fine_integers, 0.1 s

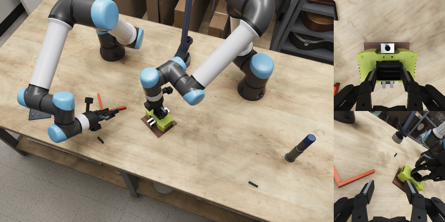R 512 -188 150, -81 33 -50, 4 86 50, 63. L 413 13 103, -4 9 -100, 50 87 6, 51. Camera 1011 281 1221, -47 -18 -86, -34 94 -1
51174,-18812,15048,2459,-21321,-5968,6268,41338,1293,10252,-7897,-29727,-1145,5057

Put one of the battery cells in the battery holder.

53340,-19562,13645,1402,-23504,-4068,6267,41386,1260,10210,-7879,-29736,-1127,4095
